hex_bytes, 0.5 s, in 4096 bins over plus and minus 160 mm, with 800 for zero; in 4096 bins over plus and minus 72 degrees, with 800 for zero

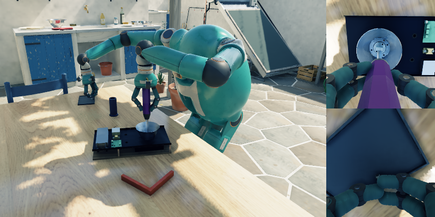R -428 575 1502, 15 99 -7, 35 1 94, 0, tips 0 -5 128, 12 4 130, -12 4 130. L -64 418 985, 1 100 -2, -99 1 -14, 22, tips 0 20 145, 12 -19 145, -12 -19 145. Base. Camera 590, 1 39 92, 100 -1 0

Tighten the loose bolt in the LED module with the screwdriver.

800800800800800800FEF800800800800800800800800800800800800800800800F1D800800800800800800800800800800800800
